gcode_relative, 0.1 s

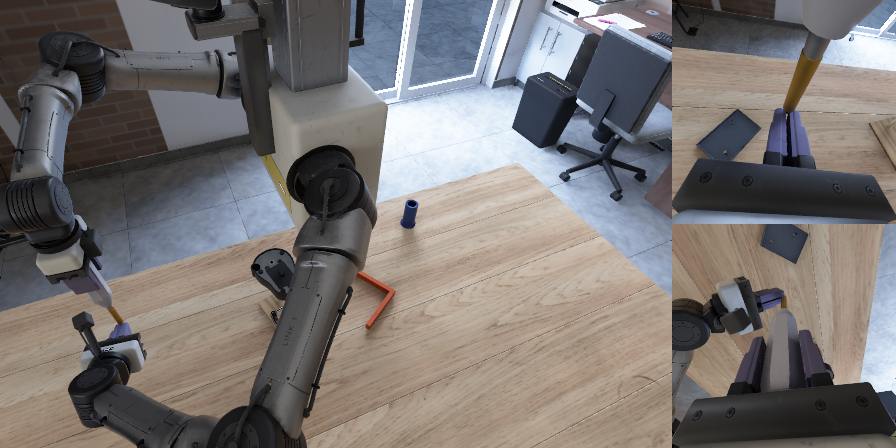R 470 121 1115, 0 0 -100, -11 -99 0, 34. L 473 138 937, -13 -88 -45, -99 15 0, 2. Base. Camera 251 667 1701, -29 -61 -73, -91 41 2

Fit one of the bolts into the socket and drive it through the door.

T1 G91 G1 X0.0 Y0.0 Z0.0 A0.0 B0.0 C0.0 S0.1
T2 G91 G1 X-0.6 Y-0.2 Z0.3 A0.0 B0.0 C2.1 S2.8
